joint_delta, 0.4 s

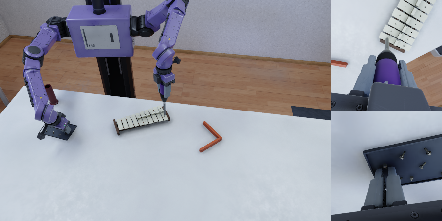R joints 93 13 64 42 91 110 9, 598 -141 23, -32 12 -94, -35 -94 0, 8. L joints 151 37 19 90 -18 -88 -13, 529 343 198, 0 0 -100, -82 -58 0, 37. Torso joints 630. Base. Camera 1466 341 1040, -70 1 -72, 2 100 -1

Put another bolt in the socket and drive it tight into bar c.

R493496500492500496498501 L499502498501498502498496
